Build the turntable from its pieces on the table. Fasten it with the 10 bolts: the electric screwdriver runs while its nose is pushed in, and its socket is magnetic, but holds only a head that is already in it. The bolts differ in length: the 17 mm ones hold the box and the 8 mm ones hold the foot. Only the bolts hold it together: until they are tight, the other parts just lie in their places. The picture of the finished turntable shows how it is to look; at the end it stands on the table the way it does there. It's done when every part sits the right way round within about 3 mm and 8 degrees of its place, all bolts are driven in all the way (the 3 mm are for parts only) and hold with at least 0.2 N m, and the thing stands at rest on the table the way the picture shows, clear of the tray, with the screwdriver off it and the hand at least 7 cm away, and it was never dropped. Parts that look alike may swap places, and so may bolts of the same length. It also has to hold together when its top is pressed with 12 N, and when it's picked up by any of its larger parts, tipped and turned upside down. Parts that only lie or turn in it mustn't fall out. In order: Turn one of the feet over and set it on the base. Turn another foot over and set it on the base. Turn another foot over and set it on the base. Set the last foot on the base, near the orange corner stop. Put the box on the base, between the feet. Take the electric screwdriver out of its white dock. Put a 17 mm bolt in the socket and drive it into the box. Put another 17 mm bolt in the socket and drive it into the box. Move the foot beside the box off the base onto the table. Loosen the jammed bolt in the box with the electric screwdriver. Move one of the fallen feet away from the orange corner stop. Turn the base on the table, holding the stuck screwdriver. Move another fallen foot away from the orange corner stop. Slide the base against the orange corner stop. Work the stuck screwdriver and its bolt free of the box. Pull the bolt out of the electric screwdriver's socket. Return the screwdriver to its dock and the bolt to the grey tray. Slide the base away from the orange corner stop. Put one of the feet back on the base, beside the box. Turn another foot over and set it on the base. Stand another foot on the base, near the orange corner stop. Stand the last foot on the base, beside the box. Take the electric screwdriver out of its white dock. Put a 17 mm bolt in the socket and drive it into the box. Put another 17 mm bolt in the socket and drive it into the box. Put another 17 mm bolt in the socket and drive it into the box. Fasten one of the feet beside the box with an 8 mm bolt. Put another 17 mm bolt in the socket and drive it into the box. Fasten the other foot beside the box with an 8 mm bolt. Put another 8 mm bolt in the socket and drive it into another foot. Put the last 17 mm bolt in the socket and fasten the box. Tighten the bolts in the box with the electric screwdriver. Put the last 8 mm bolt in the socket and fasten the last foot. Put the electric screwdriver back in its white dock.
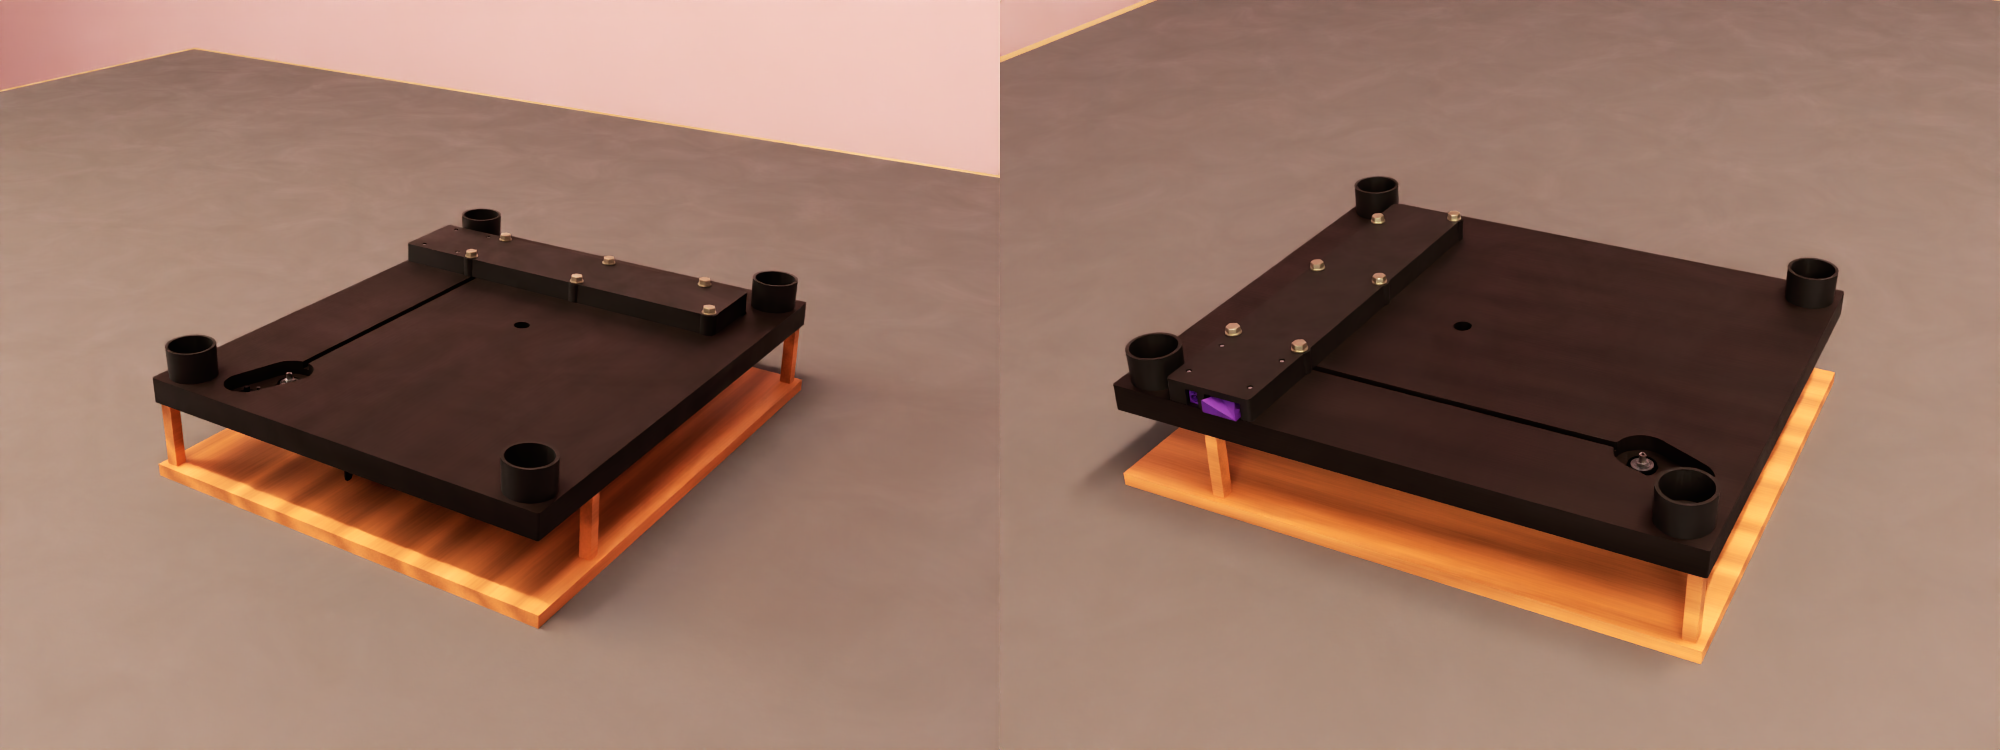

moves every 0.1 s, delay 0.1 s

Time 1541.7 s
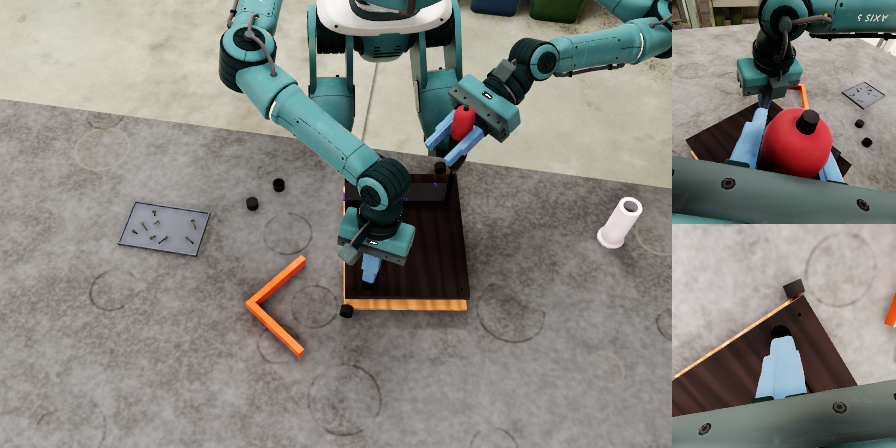C557 R517752385492598484406498535000e467690448 L541713418428535440438507578034e647707486

hold
hold
hold
R501502500 L500502501
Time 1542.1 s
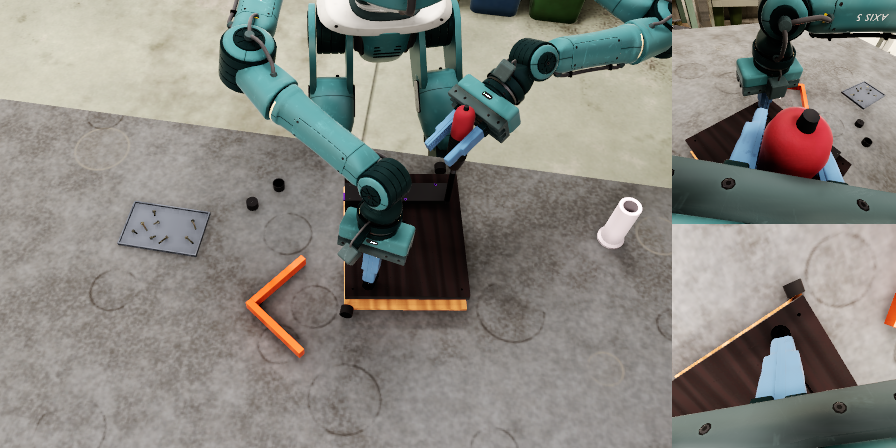C557 R517752385492598484406498535000e467690448 L541713418428536440438507578034e647707486

R501505499
R501507499
R500506499
R500506500
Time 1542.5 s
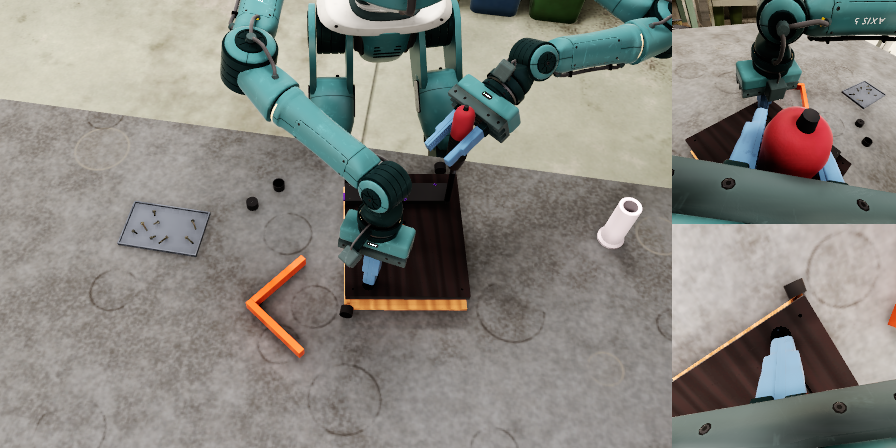C557 R517754385492598484406498535000e468691448 L541713418428536440438507578034e647707486

R500507500
R499508501
hold
hold
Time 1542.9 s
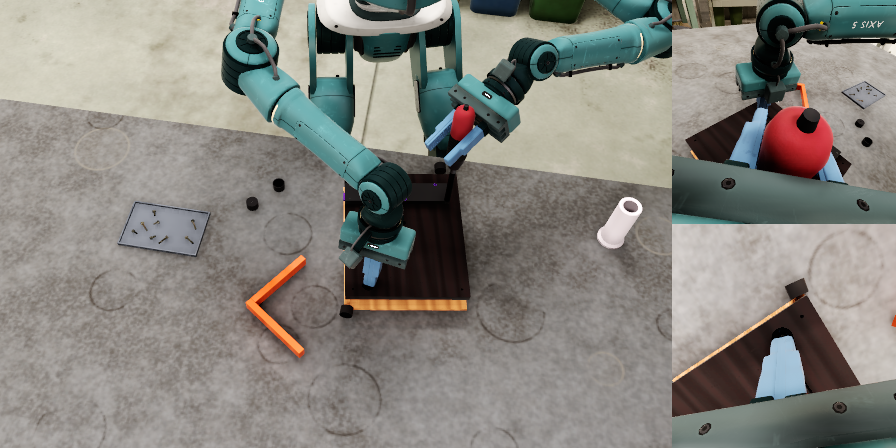C557 R517755385492598483406498535000e467691448 L541713418428536440438507578034e647707486

hold
hold
hold
hold
